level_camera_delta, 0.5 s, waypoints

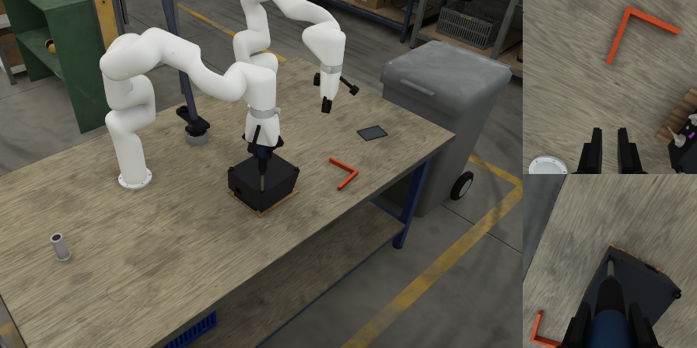R 16 889 1145, 1 100 0, -95 1 32, 34. L 257 913 1464, 1 100 -2, -34 -1 -94, 14. Camera 1172, 1 65 76, 100 -1 0

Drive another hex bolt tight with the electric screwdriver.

R500506500499501500466 L500500500500500500500
